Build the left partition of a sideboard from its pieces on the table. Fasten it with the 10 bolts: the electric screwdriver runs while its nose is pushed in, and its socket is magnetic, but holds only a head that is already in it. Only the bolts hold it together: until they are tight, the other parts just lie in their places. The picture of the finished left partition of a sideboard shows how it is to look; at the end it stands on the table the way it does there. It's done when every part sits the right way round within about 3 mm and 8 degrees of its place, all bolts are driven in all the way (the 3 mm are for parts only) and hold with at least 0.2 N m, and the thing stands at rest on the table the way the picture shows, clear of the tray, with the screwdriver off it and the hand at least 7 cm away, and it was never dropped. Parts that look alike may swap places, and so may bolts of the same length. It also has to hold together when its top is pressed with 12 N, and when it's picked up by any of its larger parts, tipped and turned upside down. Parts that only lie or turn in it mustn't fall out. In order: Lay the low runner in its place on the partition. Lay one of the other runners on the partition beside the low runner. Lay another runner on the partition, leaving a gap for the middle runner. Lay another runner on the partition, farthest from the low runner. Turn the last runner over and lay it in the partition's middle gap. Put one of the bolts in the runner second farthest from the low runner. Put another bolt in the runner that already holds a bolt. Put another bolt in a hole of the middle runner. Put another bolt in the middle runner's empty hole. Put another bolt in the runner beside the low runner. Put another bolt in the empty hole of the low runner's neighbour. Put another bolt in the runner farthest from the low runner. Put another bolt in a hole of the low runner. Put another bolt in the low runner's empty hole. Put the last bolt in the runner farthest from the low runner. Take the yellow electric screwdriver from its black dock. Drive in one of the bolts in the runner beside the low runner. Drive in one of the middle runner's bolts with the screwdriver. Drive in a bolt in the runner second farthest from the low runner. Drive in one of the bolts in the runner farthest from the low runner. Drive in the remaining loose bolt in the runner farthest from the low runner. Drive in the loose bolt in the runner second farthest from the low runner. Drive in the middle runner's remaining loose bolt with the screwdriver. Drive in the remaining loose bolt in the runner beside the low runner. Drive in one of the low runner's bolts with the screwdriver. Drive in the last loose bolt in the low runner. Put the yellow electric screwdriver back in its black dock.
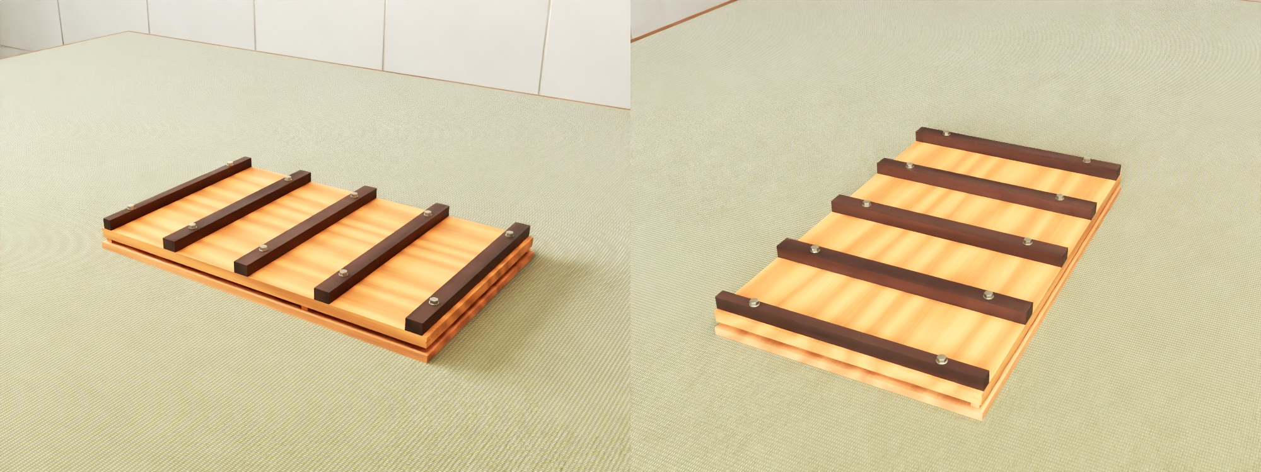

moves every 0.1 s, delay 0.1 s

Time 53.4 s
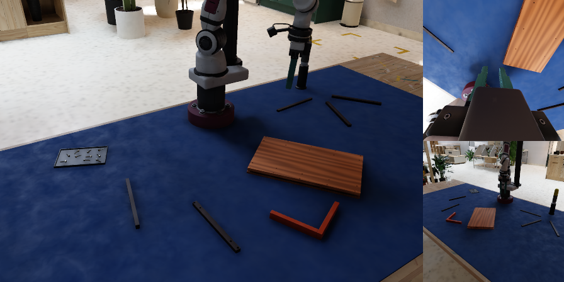C531 R564615526492600500481499402024

R512525538501477501500
R511524538501478501500
R508525539501479501500
R506526539501479501500
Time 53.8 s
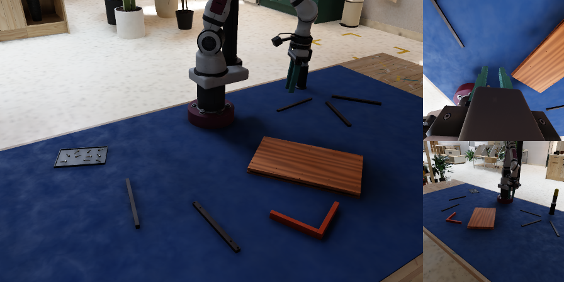C531 R569626542489599497515498401024

R502526540502480501500
R498526540502482501500
R496527538501483501500
R495528535501485501500
